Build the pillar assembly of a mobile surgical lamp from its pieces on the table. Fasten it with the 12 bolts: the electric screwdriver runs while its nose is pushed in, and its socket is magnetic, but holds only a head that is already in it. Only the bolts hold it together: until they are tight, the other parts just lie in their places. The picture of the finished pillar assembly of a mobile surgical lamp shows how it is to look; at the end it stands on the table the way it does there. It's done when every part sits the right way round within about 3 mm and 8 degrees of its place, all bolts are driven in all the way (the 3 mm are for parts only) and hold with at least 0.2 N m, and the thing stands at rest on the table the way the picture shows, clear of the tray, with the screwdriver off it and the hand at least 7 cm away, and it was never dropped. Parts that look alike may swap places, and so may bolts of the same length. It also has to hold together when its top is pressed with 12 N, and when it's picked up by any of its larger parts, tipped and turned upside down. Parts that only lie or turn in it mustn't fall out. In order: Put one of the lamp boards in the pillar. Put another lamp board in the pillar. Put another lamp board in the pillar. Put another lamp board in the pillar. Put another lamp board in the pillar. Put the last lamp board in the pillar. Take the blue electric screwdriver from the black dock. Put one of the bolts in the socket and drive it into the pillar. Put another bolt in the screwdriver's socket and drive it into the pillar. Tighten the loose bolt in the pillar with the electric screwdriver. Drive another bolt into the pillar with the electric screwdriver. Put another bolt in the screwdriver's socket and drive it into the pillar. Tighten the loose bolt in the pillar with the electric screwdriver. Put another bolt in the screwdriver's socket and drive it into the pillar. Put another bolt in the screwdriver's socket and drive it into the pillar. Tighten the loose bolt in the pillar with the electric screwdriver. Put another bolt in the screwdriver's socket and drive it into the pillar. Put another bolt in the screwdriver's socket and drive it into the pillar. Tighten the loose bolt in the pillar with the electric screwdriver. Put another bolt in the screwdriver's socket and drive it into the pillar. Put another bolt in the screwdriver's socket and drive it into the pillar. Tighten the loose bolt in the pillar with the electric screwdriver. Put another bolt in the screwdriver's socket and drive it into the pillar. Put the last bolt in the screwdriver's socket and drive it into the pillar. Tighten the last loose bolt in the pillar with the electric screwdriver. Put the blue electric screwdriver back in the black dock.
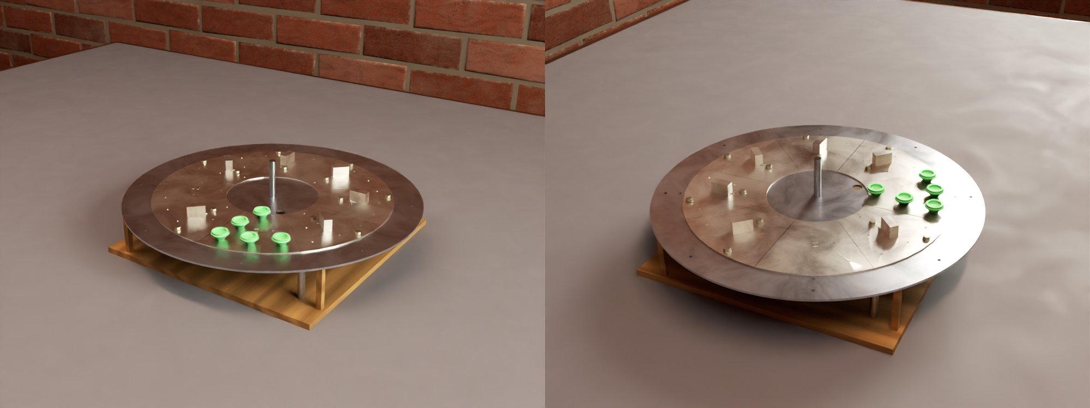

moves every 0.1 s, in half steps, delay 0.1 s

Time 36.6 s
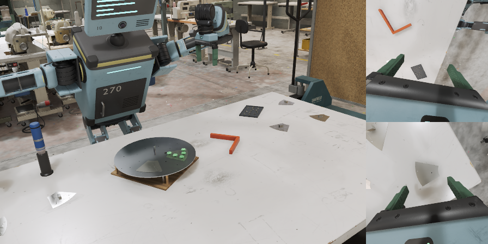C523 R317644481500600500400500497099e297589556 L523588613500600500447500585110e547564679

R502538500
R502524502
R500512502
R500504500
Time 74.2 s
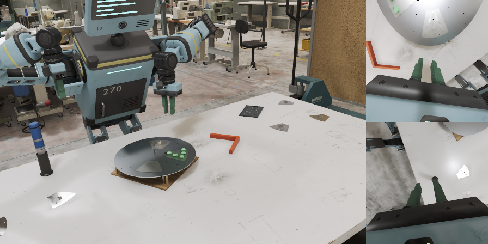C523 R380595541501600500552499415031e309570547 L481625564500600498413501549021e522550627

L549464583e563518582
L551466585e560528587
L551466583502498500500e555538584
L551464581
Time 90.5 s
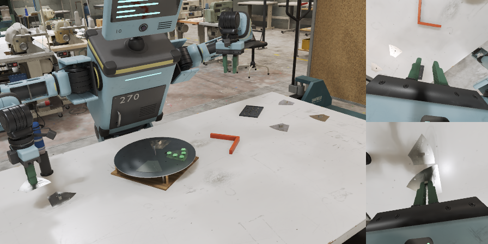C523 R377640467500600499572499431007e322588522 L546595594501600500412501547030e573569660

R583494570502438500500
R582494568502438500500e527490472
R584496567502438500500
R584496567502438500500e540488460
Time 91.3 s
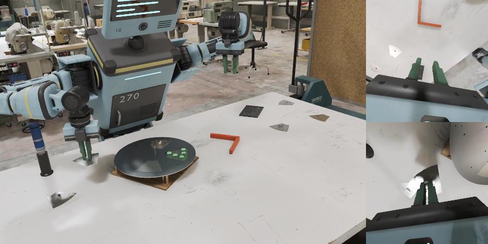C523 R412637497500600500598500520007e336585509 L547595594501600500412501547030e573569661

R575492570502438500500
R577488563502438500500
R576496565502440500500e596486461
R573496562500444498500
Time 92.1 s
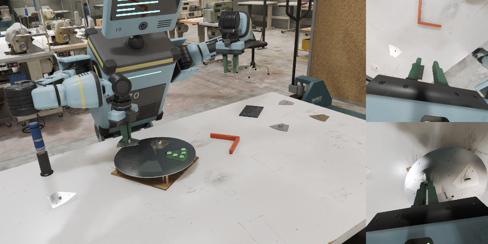C523 R441637523500600501553500585007e369581493 L547595594501600500412501547030e573569661

R503526503
R500516500e500502500
Le500506498
R500502498e498498500
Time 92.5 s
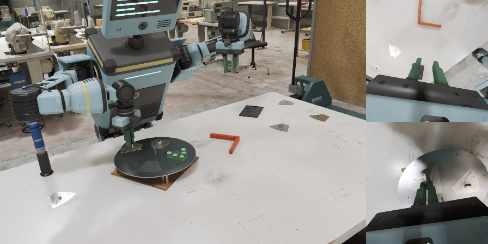C523 R442642524500600501550499587007e372584493 L547595594501600500412501547030e573568661

Le502504498
hold
hold
hold
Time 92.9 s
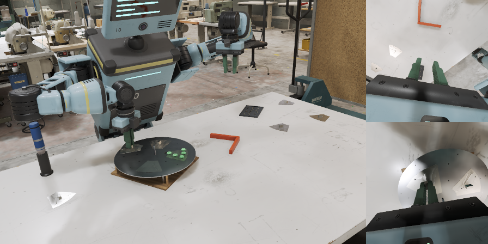C523 R442643524500600501550499587007e371584493 L546596594501600500412501547030e573569660

hold
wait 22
R500502500
R498508502
R497516503
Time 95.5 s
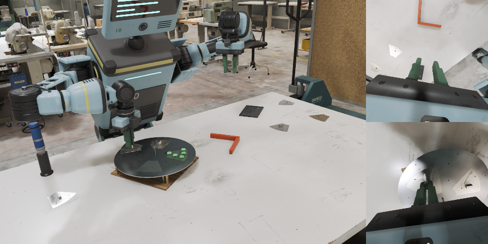C523 R442643524500600501550500587007e371584493 L547595594501600500412501547030e573569660

R498520500500502500500
R498520500
R498518500e498502500
R498514500
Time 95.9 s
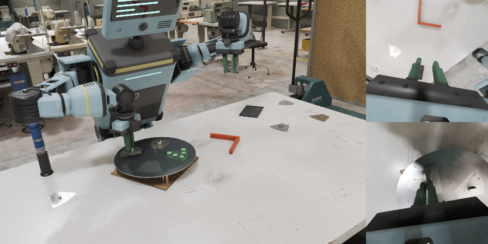C523 R442647524500600501551499586007e371586493 L547595594501600500412501547030e573569660

R500512500500500498500
R500512502
R502506502
R504504499
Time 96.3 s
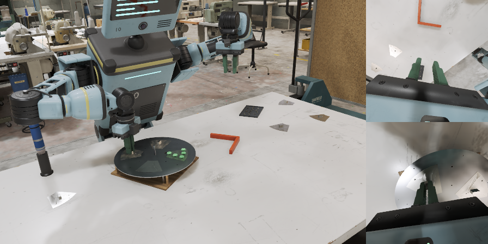C523 R441650524501600501551499586007e371587493 L547595594501600500412501547030e573569661

R504502499
R504500499
R504498499
R504500499
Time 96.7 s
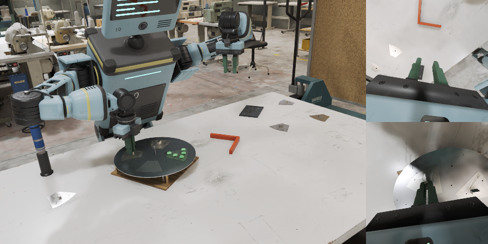C523 R442650524501600501551499586007e372587493 L547595594501600500412501547030e573569661

hold
hold
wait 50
R498500498
R498502498
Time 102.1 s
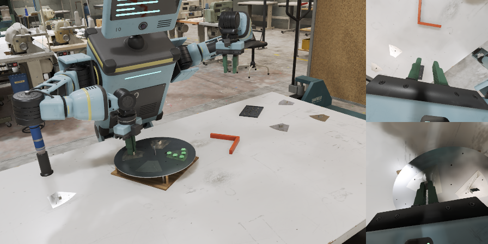C523 R443650524501600501551499586007e372587493 L547595594501600500412501547030e573569661

R498502498
hold
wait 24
R502502500
R502502502
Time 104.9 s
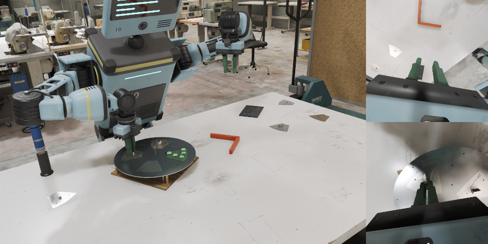C523 R442650524500600500551499586007e372587493 L547595594501600500412501547030e573569661

R502502502500500500500
hold
hold
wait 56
R500502500500500500514
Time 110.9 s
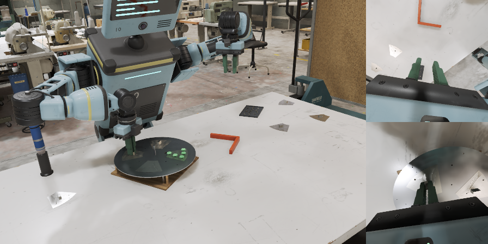C523 R443650524500600500551500586007e372588492 L547595594501600500412501547030e573569661

hold
hold
hold
R500496500
R500488500
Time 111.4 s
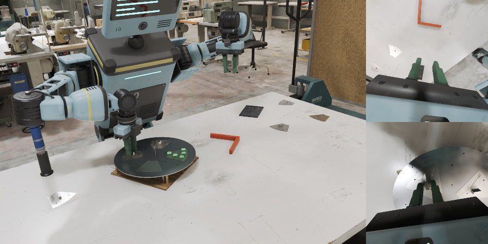C523 R443651524500600500551500586021e372588492 L547595594501600500412501547030e573569661

R500472502 L504500501500496500500
R500452502 L515500503500488500500
R498438498 L532502507500474500500
R490432494 L554506511500456500500
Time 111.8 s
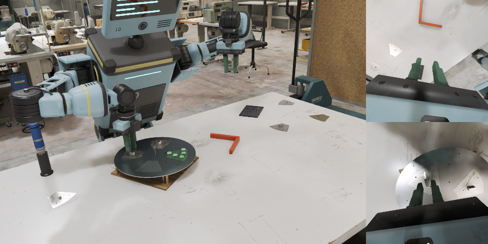C523 R443644524500600500551500586021e372585493 L548595594501600500410501544030e573569661

R477430487 L568508512500442500500
R459430480e444464516 L575508514500434500500
R445430475 L578506518500430498500e495518524
R441432472e428476528 L580508517500432498500
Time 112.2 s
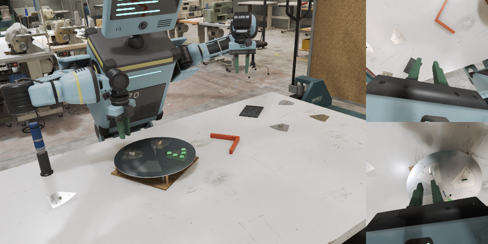C523 R438629521500600500551500586021e365578495 L562597597500600500400500504030e572573667

R439434473 L580510519500432500500
R443428472 L578502518500432498500
R441432472500500500503 L576504518502430498500
R441436472 L572508521502432500500e496500511
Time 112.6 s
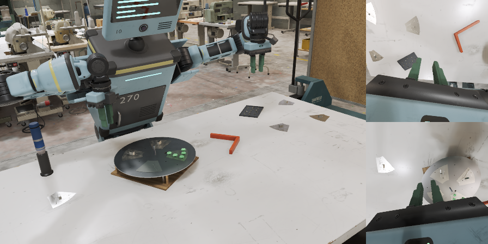C523 R425614515501600500551499586021e350574501 L579598601500600500411500453030e571578670

R445440473500500502503 L571510525500432498500
R454448477 L566512531500432498500
R463458481 L561516534500432500500
R469466482 L559518534500432498500
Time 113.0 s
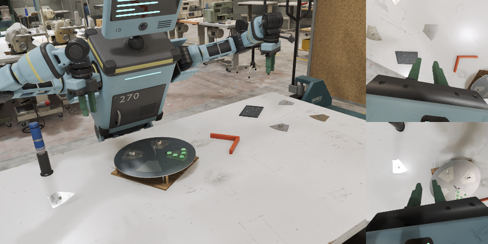C523 R413601510501600500551499586027e340573507 L594600607500600500447500415030e571579672

R477476487500500500503 L555522537500432498500
R484486493 L550522542500432500500
R491492496 L547524547500432500500
L546528551502432498500
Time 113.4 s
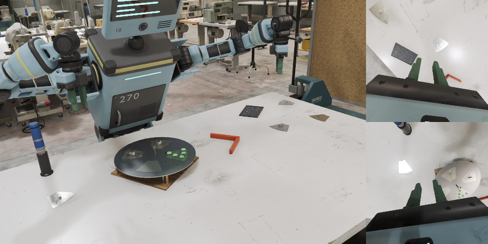C523 R407595507501600500551499586030e337573509 L607605615500600500496500400030e570581675

L541528555502432498500
L536528560500432500500
L532530563500430500503
L529532565500430500500
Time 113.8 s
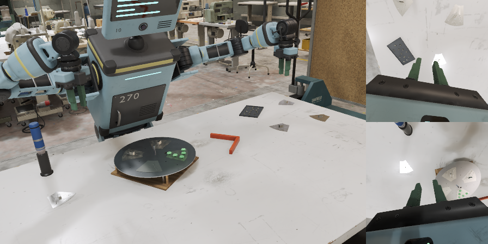C523 R407595507501600500551499586030e337573509 L616611627500600500546500411030e567585680

L527530568500432500496
L528530570500432500500
L528532572500432498500
L526534572502432500500
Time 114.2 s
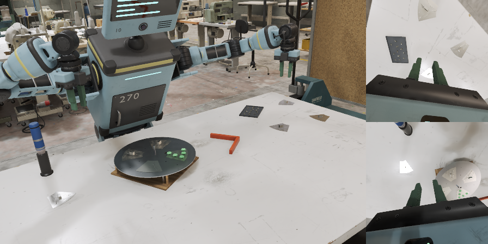C523 R407595507501600500551499586030e337573509 L622617642500600500585500447029e564588686

L526534570502432500500
L525534566500432500500
L525534568500432500503
L528534570500432500500
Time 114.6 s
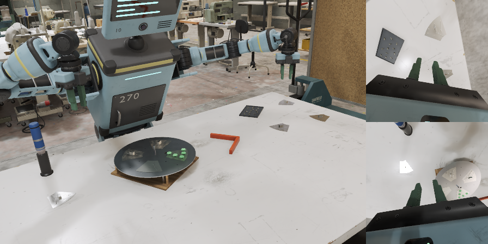C523 R407595507501600500551499586030e337573509 L628625657500600500600500496029e561590691

L527542568500436500496
L523556558502444500500
L517564541502458498500
L511566524500476498500e497512503
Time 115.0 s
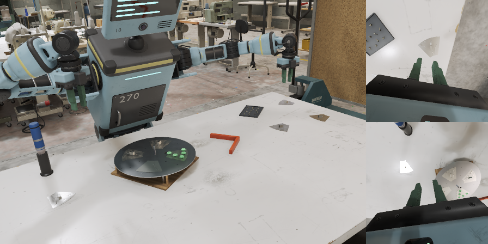C523 R407595507501600500551499586030e337573509 L633635672500600500590500543027e560590693

Re500494500 L505562511500490500500
L500552502e498508500
Re498496502 L500540498
L498528500e498512502
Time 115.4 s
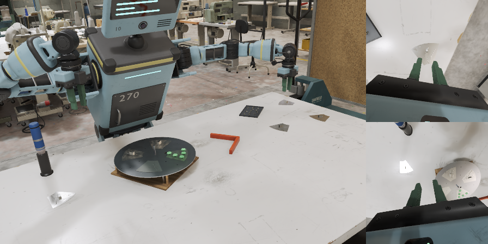C523 R407595507501600500551499586030e337573509 L635648675500600500585500553027e559591693

Re498492502 L500512498
L498506500e498506502
Re498494500
Le498506500
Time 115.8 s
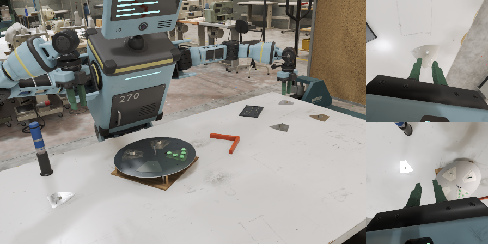C523 R407595507501600500551499586030e337573509 L635652674500600500585500553027e559591693

Re498494500
Le498508500
Re498494502
hold
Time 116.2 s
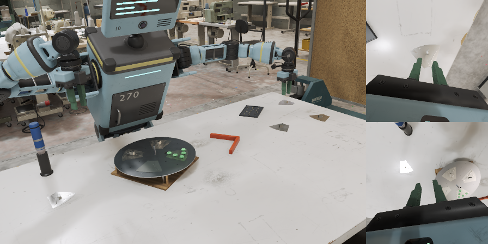C523 R407595507501600500551499586030e337573509 L635652674500600500585500553027e559591693

hold
hold
hold
hold
hold
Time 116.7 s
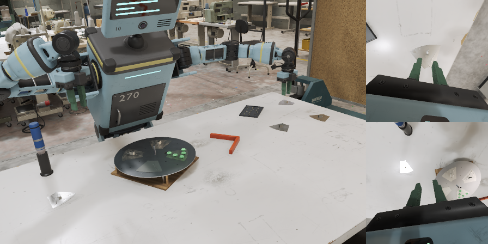C523 R407595507501600500551499586030e337572509 L634652675500600500585500553027e559591693

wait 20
L500502500500500500503
L500508500e500508500
L502516498500498500493
L503526495
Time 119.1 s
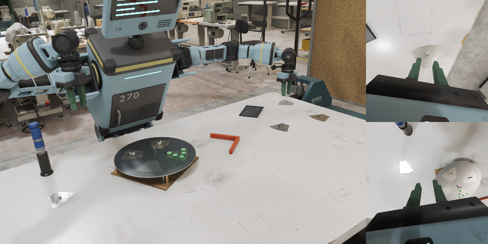C523 R407595507501600500551499586030e337572509 L634653675500600500585500553030e559592693

L503534495500498498500
L502536498
L500530498500498500500
L502522498
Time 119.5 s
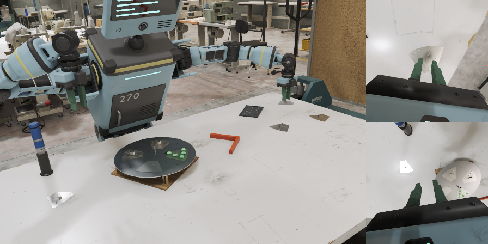C523 R407595507501600500551499586030e337573509 L635660674501600500584499554023e560592692

L502514500
L500508502
hold
L500500500
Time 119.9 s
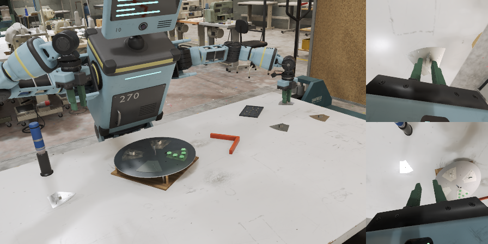C523 R407595507501600500551499586030e337573509 L635663674501600500584499555023e561592691

L500500498500500500477
hold
L500500500
hold
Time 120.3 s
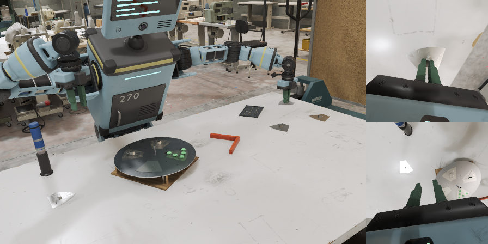C523 R407595507501600500551499586030e337573509 L635663674501600500584499555007e561592691

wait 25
L500496500
L500488500
L500474500
L500454500
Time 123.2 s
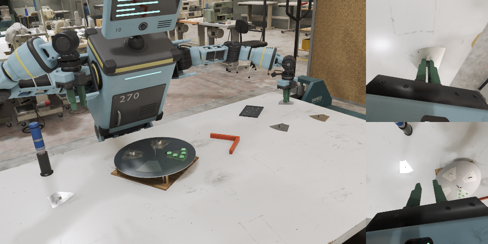C523 R407595507501600500551499586030e337573509 L635662674501600500584499555007e561592691

L497438497500504500500
L486430485500510500500e490504512
L473436469500518502500
L454454451500530502500
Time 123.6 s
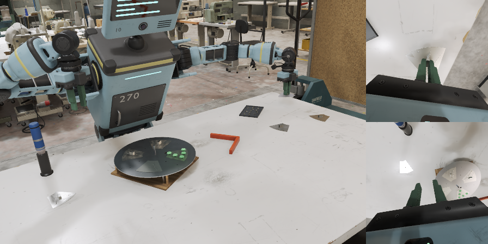C523 R407595507501600500551499586030e337573509 L634649672501600500586499552007e559592693

L439474438500538500500
L433486427500542500500e480512521
L430494423500544502500
L430498423498544502500
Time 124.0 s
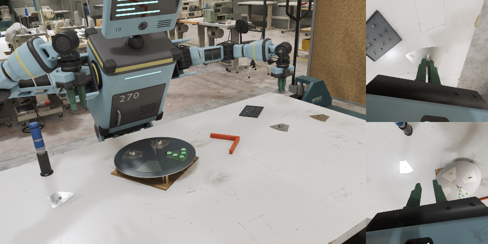C523 R407595507501600500551499586030e337573509 L622642659502600500596498528007e555593698

L429498421498544502500e497502503
L429496421498544502500
L431496421500544502500
L432498423500544502500e513498487
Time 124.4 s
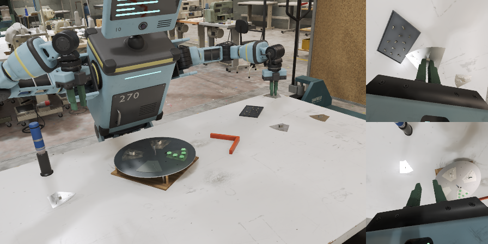C523 R407595507501600500551499586030e337572509 L607641643501600500600499495007e554594699

Re500498500 L432500425498544500500
L430498425498544500500e518494480
Re498494502 L430498423500544502500
L432500423500544502500
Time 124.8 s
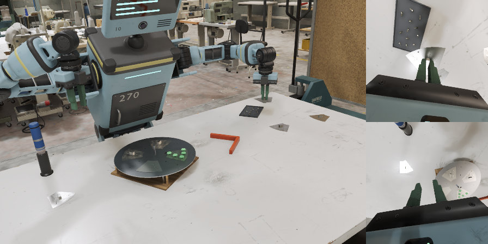C523 R407595507501600500551499586030e337572509 L592640626502600500593498462007e557592695

L436496422498544500500
L432498425500544502500
L432496425500544502500
L430496425498544500500
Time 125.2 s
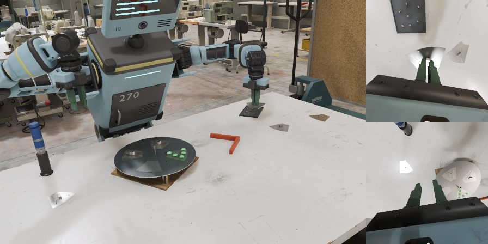C523 R407595507501600500551499586030e337572509 L577640609501600500575500434007e565588685

L430494425498544500500
L430492425500544500500
L430492423500544500500e529472410
Re502500500 L430496425500542502500
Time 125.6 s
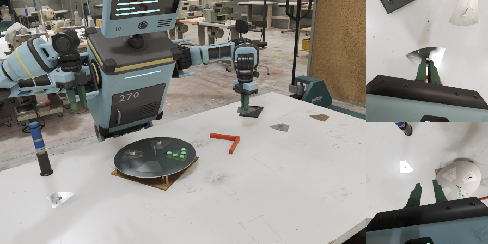C523 R407595507501600500551499586030e337572509 L562639593501600500548499412007e572584669

L430496425498542502500e517470400
Re502504500 L430494423498544500500
L431490419498544500500e503470391
L432496425500544500500
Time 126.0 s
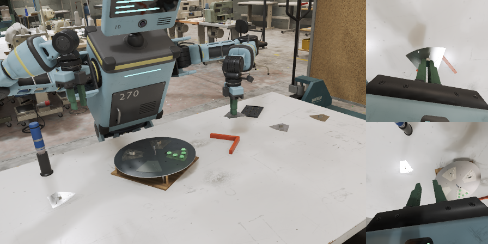C523 R407595507501600500551499586030e336571510 L546637576500600499517499402007e576578647

L436492424498544500500
L435498426500544500500e481486396
Re503506497 L434494424500544500500
L430496423498542500500e466490401
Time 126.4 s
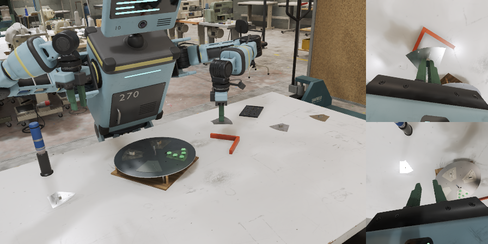C523 R407595507501600500551499586030e336571510 L531637559500600500484500401007e574574623

Re503506497 L431498427500542500500
L431492427498544500500
L430496425498544500500
L433502427500544500500
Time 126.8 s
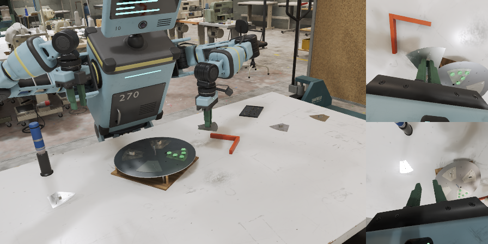C523 R407594507501600500551499586030e337572509 L516635543500600500452500412007e565570602

L435496426500544500500
L435496426498544500500
L433496427498542500500
L432494423498544500500
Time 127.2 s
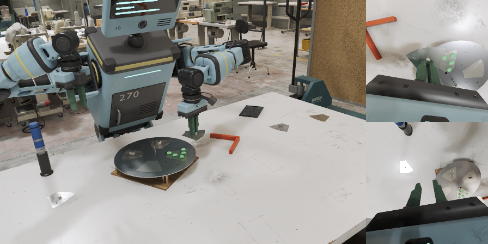C523 R407595507501600500551499586030e337572509 L501635527500600500426500433007e552572584

L432494423500544500500
L435496428500542500500
L443502437498536500500
L459516452498526500500
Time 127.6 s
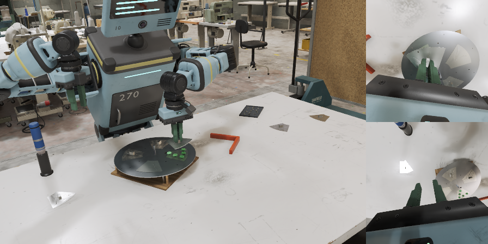C523 R407595507501600500551499586030e337572509 L486634511500600501408501460007e535575570

L475528469498518500500
L488536482498510500500
L494534493
L498524498500502500500
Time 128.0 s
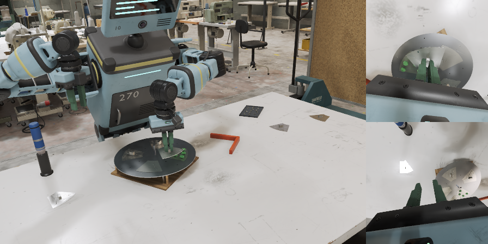C523 R407595507501600500551499586030e337572509 L480639503500600500403500475007e525579565

L500514500
hold
hold
hold
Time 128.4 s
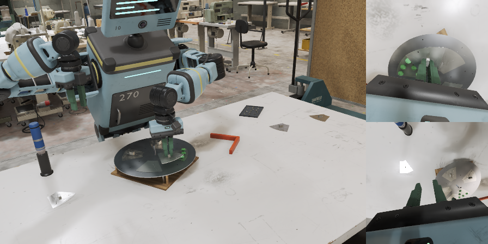C523 R407595507501600500551499586030e337572509 L479643503500600500403500476007e525581565

L500500500
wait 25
L500504500
L502512500
L502520500500498500500
L500522502
L498522502
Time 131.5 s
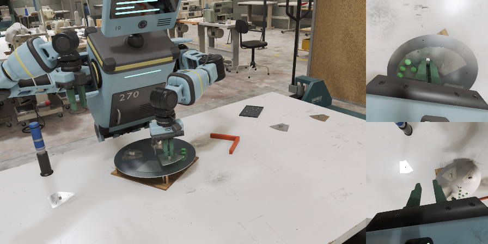C523 R407595507501600500551499586030e337572509 L480645503500600500403500475007e525582565

L500516500
L502512498
L500512498
L498512500
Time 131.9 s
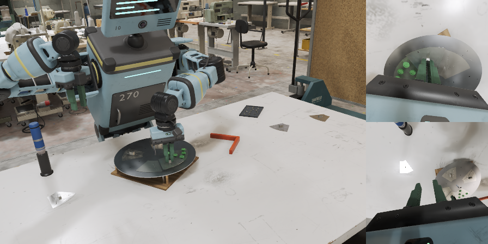C523 R407595507501600500551499586030e337572509 L480649503500600500403500475007e525584565

L498508502
L498504502
L497502503
L497502505
